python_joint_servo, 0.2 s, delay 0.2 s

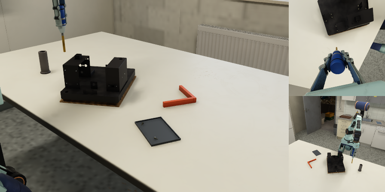R joints -43 30 -28 86 14 68 71, 517 217 257, 0 0 -100, -84 -54 0, 36. Torso joints 326. Base. Camera -203 -953 514, 66 62 -42, 69 -73 0
arm.servo_j([-0.758, 0.526, -0.484, 1.493, 0.252, 1.187, 1.234])
arm.gripper.move(0.036)
torso.move(0.326)
base.move(0.000, 0.000, 0.000)

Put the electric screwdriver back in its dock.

arm.servo_j([-0.887, 0.549, -0.450, 1.415, 0.243, 1.235, 1.411])
arm.gripper.move(0.001)
